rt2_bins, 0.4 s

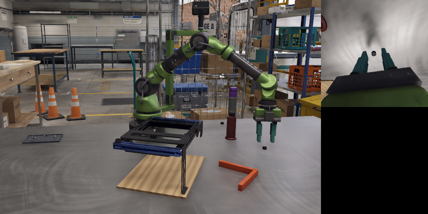R 502 120 38, 5 -7 -100, 87 50 0, 40. Camera 859 -1052 431, -58 78 -22, 80 60 0

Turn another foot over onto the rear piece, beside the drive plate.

0 128 127 124 128 128 128 178
